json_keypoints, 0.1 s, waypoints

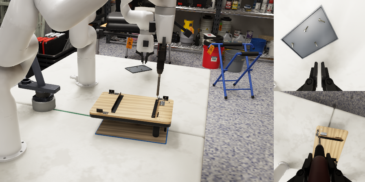R 501 57 302, 1 1 -100, 26 -97 -1, 34. L 309 623 83, 4 -18 -98, 97 26 -1, 8. Camera 670 -1010 610, -22 89 -40, 96 26 5
{"right": {"points": [500.2, 55.8, 422.1, 493.8, 82.9, 302.3, 507.8, 30.7, 302.0]}, "left": {"points": [304.0, 644.7, 201.0, 322.5, 626.6, 83.0, 295.4, 619.4, 83.2]}}

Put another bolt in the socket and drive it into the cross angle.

{"right": {"points": [500.2, 55.9, 423.1, 498.2, 66.5, 303.1, 503.3, 47.2, 303.0]}, "left": {"points": [286.3, 662.1, 188.5, 309.9, 647.0, 70.9, 284.4, 633.2, 71.1]}}
